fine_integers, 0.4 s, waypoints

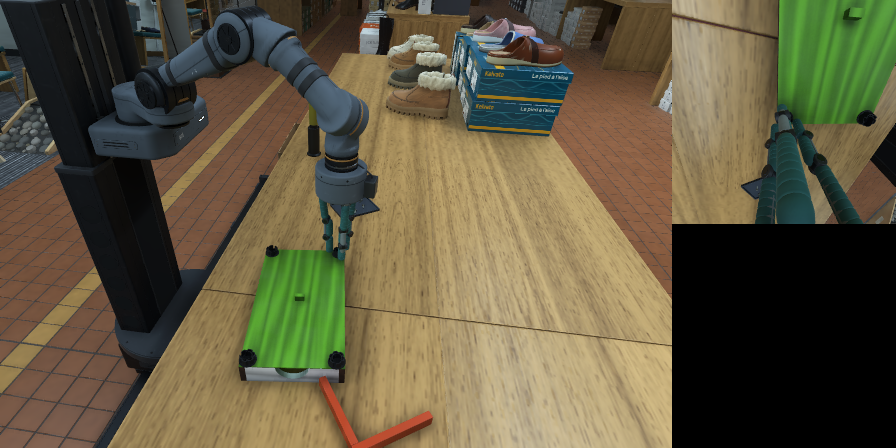R 612 -275 56, 0 -1 -100, -61 -79 1, 27. Base. Camera 695 -981 610, -11 82 -57, 99 14 2
61240,-27454,5598,29642,-10167,84,2681,0,0,0

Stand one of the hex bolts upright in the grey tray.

61240,-27453,5798,29671,-10282,164,3479,0,0,0
